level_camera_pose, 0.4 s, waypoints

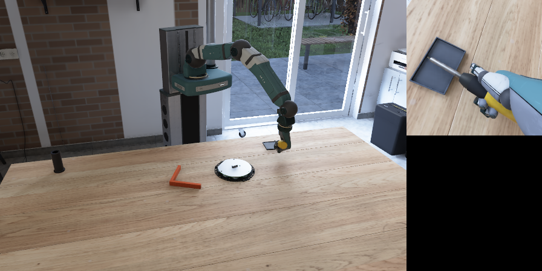R 316 774 1384, -64 74 18, 74 67 -10, 0, tips 64 96 79, 22 32 72, 4 29 69. Base. Camera 803, 0 45 90, 100 1 0
R579694596436574518574567490000t500500500i500500500m500500500 B500500500

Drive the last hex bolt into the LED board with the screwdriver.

R578680587443582506581557486000t500499501i500502492m501505489
